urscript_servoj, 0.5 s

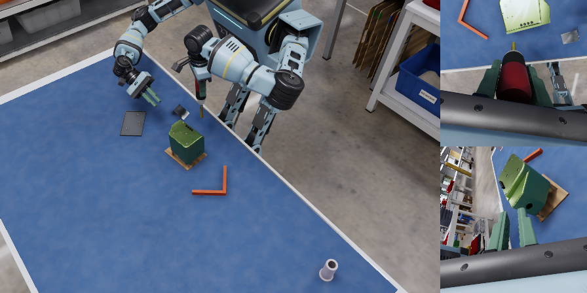R joints 73 35 -66 86 -54 56 -32, 490 -32 181, -14 92 -36, 74 -14 -66, 15. L joints 122 43 -80 113 -75 103 53, 418 181 367, 0 0 -100, -34 -94 0, 37. Torso joints 460. Base. Camera 1017 1021 1329, -40 -48 -78, -78 63 1
servoj([1.2752, 0.6157, -1.1479, 1.5050, -0.9408, 0.9772, -0.5534]) # right
rq_move(221) # right
servoj([2.1241, 0.7480, -1.3927, 1.9766, -1.3015, 1.8025, 0.9247]) # left
rq_move(168) # left
set_torso([0.460])
set_base([0.000, 0.000, 0.0000])

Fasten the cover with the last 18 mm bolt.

servoj([1.3827, 0.6114, -1.2804, 1.5020, -0.9807, 0.9818, -0.1364]) # right
servoj([2.1251, 0.7480, -1.3914, 1.9763, -1.3005, 1.8032, 0.9252]) # left
rq_move(191) # left
